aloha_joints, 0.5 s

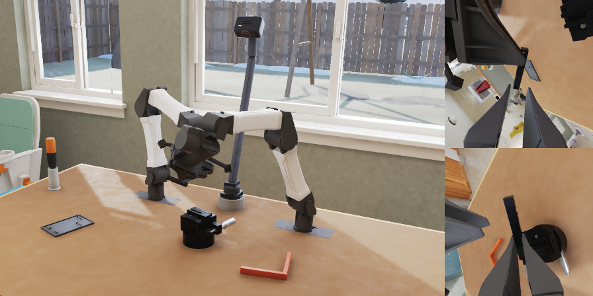R joints 69 -12 120 36 126 -89, 303 -42 196, 72 25 -65, -30 -74 -60, 10. L joints 31 24 63 69 37 -12, 340 -20 232, -20 -81 -55, 73 25 -63, 24. Camera 1555 667 728, -87 -40 -28, -42 91 2
[0.542, 0.422, 1.099, 1.204, 0.650, -0.203, 0.32, 1.204, -0.212, 2.090, 0.622, 2.191, -1.557, 0.14]

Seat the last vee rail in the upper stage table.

[0.544, 0.428, 1.091, 1.204, 0.642, -0.201, 0.32, 1.204, -0.212, 2.090, 0.622, 2.191, -1.557, 0.00]
